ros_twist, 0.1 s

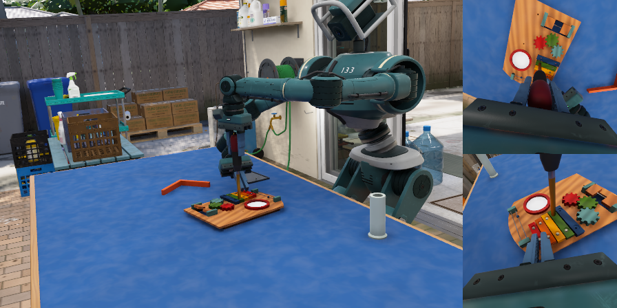R 480 -34 42, 8 82 -57, 100 -9 1, 6. L 525 28 185, 0 0 -100, 34 -94 0, 34. Base. Camera 1083 1354 520, -37 -90 -23, -92 39 -7

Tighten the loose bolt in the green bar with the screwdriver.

right_twist: {linear: {x: 0.000, y: 0.000, z: 0.000}, angular: {x: 0.00, y: 0.00, z: 0.00}}
right_gripper: {position: 0.008}
left_twist: {linear: {x: 0.000, y: 0.000, z: 0.040}, angular: {x: 0.00, y: 0.00, z: 0.00}}
left_gripper: {position: 0.000}
cmd_vel: {linear: {x: 0.000, y: 0.000}, angular: {z: 0.00}}
